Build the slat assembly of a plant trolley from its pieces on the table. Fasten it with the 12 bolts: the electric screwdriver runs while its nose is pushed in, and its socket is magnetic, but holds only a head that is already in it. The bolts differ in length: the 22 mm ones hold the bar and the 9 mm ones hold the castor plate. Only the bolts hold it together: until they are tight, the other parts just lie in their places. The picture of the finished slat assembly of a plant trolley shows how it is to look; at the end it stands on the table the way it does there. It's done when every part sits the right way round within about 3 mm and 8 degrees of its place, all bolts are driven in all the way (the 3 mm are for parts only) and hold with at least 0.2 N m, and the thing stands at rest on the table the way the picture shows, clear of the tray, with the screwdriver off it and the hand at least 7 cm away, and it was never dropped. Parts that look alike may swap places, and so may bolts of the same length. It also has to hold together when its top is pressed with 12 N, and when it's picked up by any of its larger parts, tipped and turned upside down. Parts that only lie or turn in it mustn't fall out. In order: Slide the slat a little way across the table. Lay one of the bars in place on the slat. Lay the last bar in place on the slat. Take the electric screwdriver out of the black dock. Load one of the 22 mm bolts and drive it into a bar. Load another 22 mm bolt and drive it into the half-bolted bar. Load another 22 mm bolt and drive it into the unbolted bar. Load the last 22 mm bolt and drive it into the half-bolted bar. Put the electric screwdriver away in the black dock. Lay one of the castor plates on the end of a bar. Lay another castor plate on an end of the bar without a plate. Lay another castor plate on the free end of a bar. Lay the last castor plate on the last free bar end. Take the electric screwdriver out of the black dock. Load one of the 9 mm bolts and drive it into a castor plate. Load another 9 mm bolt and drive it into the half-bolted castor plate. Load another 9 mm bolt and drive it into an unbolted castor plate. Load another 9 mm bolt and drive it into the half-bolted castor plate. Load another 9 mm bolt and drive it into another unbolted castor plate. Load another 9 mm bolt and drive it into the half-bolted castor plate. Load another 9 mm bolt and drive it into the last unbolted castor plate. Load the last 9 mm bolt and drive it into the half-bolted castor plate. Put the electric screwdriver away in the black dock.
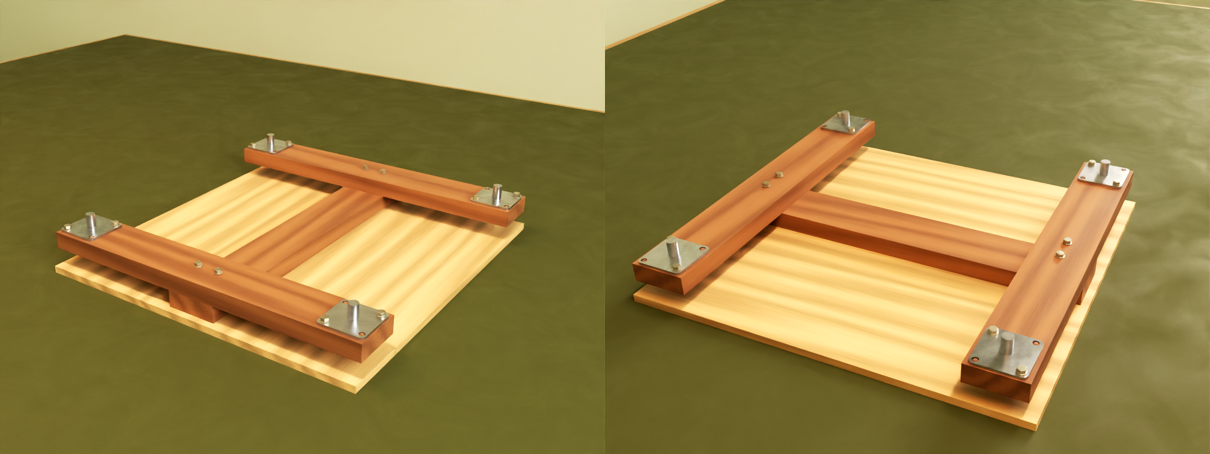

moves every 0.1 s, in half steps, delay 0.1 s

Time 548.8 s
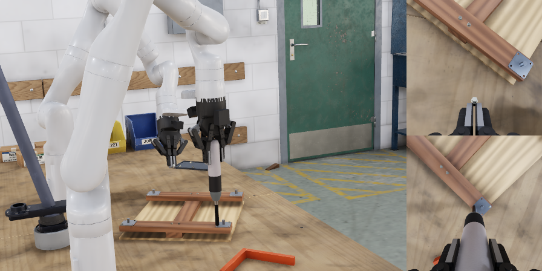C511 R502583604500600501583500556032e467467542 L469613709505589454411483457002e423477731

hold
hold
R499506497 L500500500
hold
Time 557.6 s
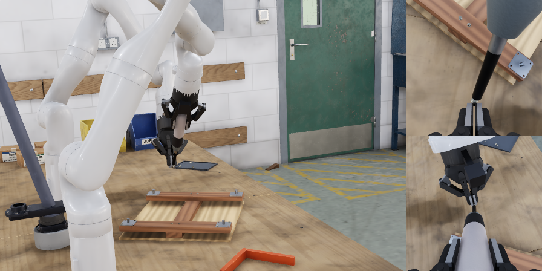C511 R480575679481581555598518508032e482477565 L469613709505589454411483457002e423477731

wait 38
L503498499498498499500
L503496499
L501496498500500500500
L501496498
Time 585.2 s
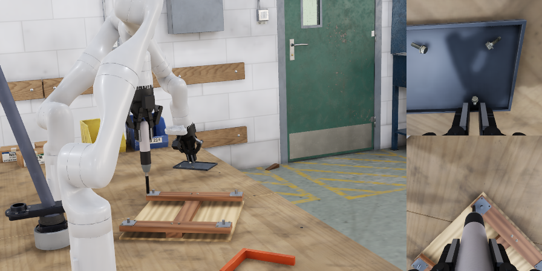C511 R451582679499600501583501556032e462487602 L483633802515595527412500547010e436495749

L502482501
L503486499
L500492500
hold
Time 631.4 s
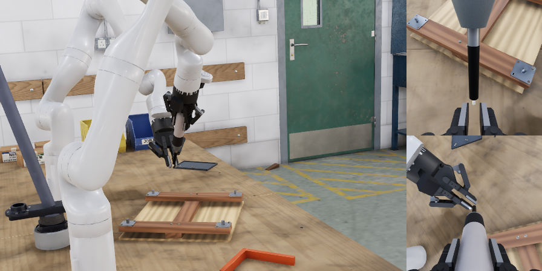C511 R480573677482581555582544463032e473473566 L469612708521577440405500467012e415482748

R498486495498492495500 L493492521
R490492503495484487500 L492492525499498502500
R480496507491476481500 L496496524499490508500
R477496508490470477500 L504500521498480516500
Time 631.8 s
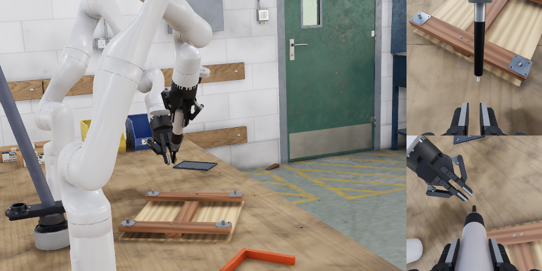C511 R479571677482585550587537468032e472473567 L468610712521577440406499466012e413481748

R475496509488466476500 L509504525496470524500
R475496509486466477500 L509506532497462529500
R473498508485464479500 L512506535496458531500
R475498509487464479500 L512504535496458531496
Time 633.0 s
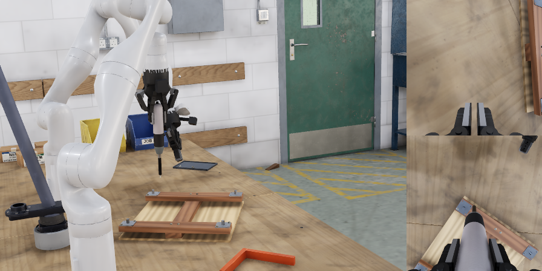C511 R461570683497600506588500547032e463486600 L475614735519586453490454412006e425482740

R483524504489478495500 L511504537498454525500
R493532501496490498500 L511504537496454524500
R500528500 L509506536496452524500
R500522500500500500500 L509506536499452523500
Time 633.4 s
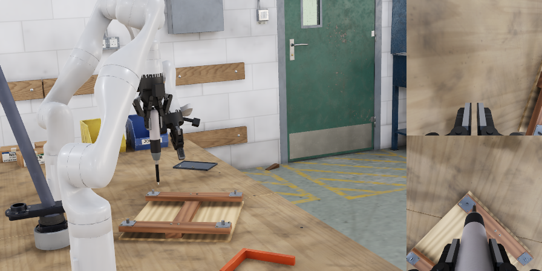C511 R459576684499600501583500556032e463489605 L477615744519588457530453417006e430484738

R500512500 L512506535499452523500
R500508500 L512506535497452523500e529512486
L509506536498452521500
L509504536498452521500
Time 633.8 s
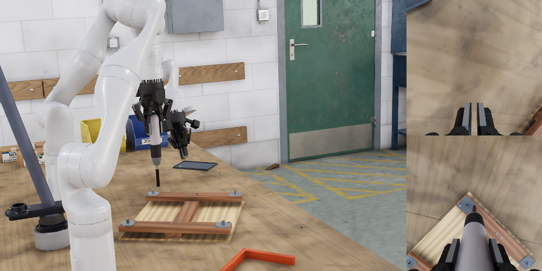C511 R459579684499600501583500556032e463490605 L479616751518591462565460435006e435486735

L509504536498452521500
L512506535499450519500
L510506534499450519500
L509506536499450519500
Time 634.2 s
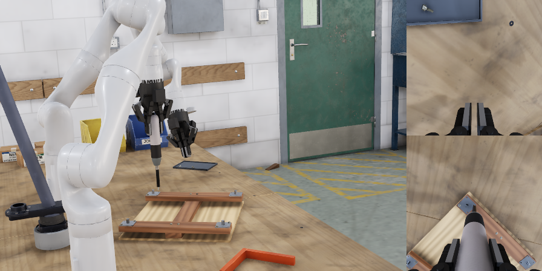C511 R459579684499600501583500556032e463490605 L480617758518593467587469461006e439488734

L511504537498450516500
L511506537498450516500
L512506535498450516500
L512506535498450516500
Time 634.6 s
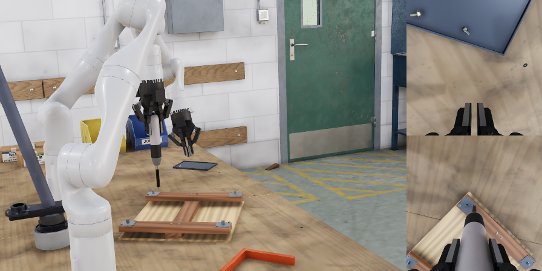C511 R459579684499600501583500556032e463490605 L483619767517594472598483502006e445493733

L508506538498450514500
L509506536498450514500
L509506536498448514500
L509512536499448513500e529526492
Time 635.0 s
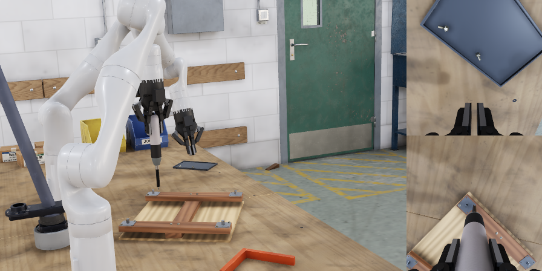C511 R459579684499600501583500556032e463490605 L484620775516596477592494540006e450497733

L512526535500452511500
L508546527498460510500
L504550517500476506500
L501540509502490501500
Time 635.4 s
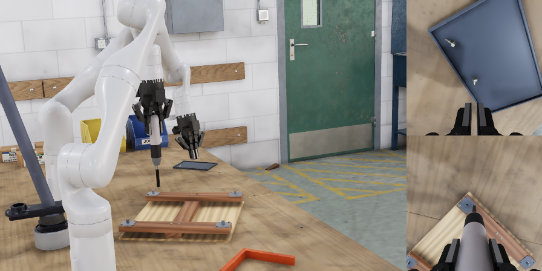C511 R459579684499600501583500556032e463490605 L486628781515597481577501564006e456505734

L499522502
hold
hold
hold
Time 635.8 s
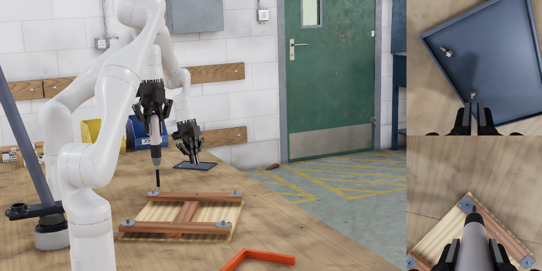C511 R459578684499600501583500556032e463490605 L486631781516597481576500565006e457506735

hold
hold
hold
hold
hold
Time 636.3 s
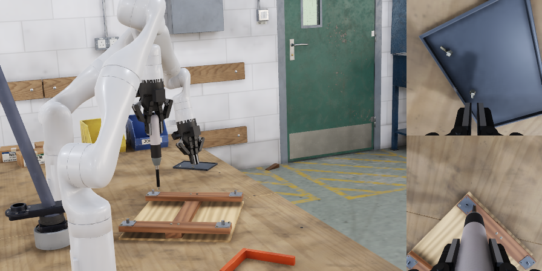C511 R459579684499600501583500556032e463490605 L486631781516597482576500565006e457506735

hold
hold
hold
hold
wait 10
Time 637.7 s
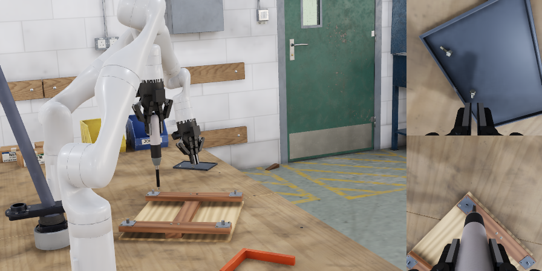C511 R459579684499600501583500556032e463490605 L486631781516597482576500565006e457506735

hold
hold
hold
hold
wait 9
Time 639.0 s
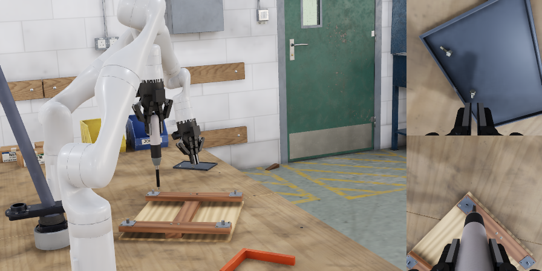C511 R459579684499600501583500556032e463490605 L486631781516597482576500565006e457506735

hold
hold
hold
hold
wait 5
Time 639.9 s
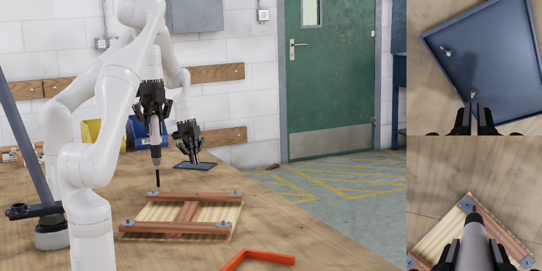C511 R459579684499600501583500556032e463490605 L486631781516597482576500565006e457506735

hold
hold
hold
hold
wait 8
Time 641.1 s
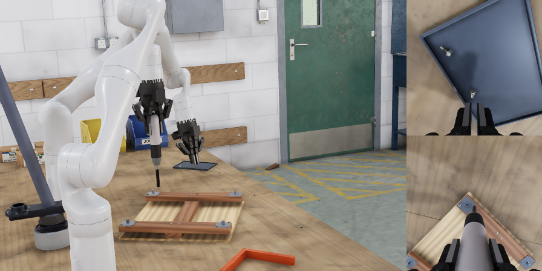C511 R459579684499600501583500556032e463490605 L486631781516597482576500565006e457506735

hold
hold
hold
hold
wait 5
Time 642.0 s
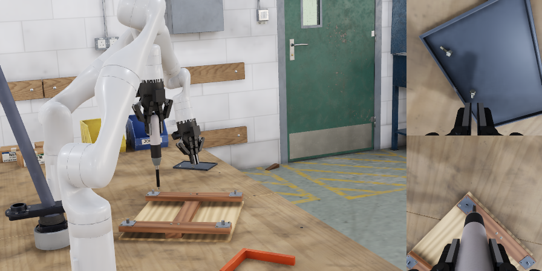C511 R459579684499600501583500556032e463490605 L486631781516597482576500565006e457506735

hold
hold
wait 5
R500500500
R498504499 L499504497498502499500
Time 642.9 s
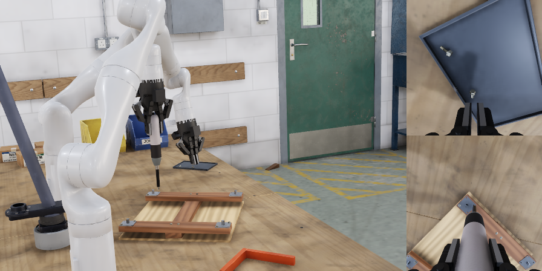C511 R459579684499600501583500556032e463490605 L486631781516597482576500565006e457506735

R498506499 L499508497496504498500
R500506500 L498512499
R500504500 L500510500
L501508498
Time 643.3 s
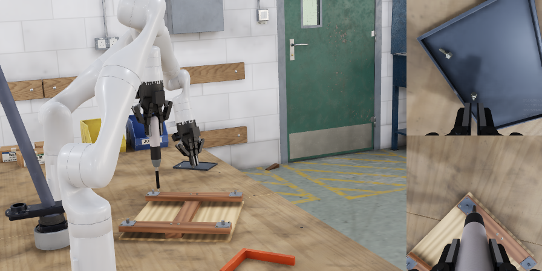C511 R459580684499600501583500556032e463490605 L486632781516597480577500564006e457507736

R500502500 L498506499
L500504500
R500502500 L501504503
L503504503
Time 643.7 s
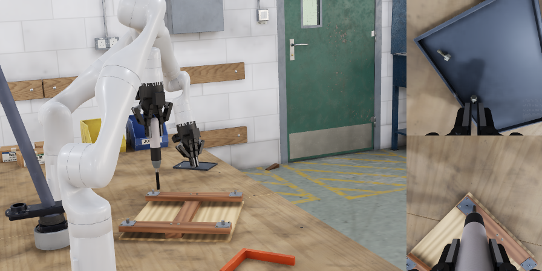C511 R459581684499600500583500556032e463490606 L486633781516597480577500564006e457507737

R500500500 L503504503
L502504501
hold
L500502500500500500494
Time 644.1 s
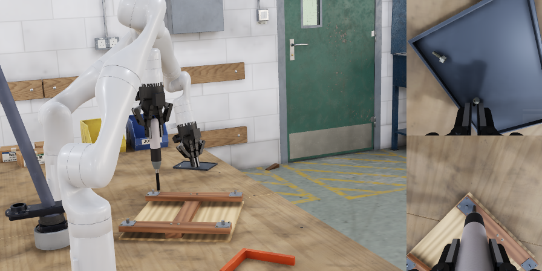C511 R459581684499600501583500556032e463490606 L486634781516597480577500564006e457508737

hold
hold
hold
L499504497500500500500
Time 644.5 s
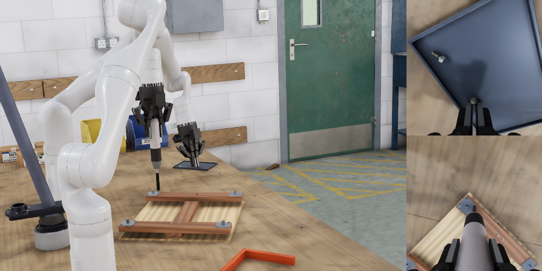C511 R459581684499600501583500556032e463490606 L486634781517597480577500564000e457508737

hold
hold
hold
hold
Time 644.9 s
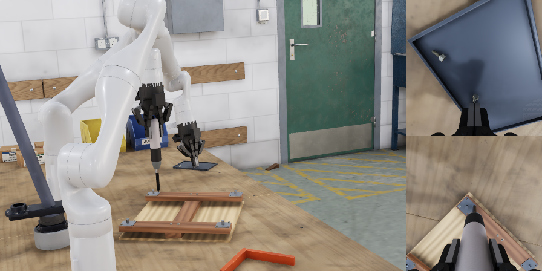C511 R459581684499600501583500556032e463490606 L487633781517597480577500564000e457508737

hold
hold
hold
hold
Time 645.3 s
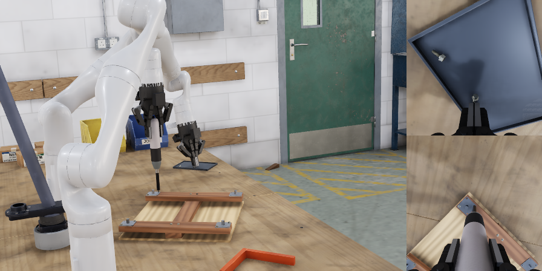C511 R459581684499600501583500556032e463490606 L487633781517597480577500564000e457508737

hold
hold
hold
R500500500 L498506499500500500514
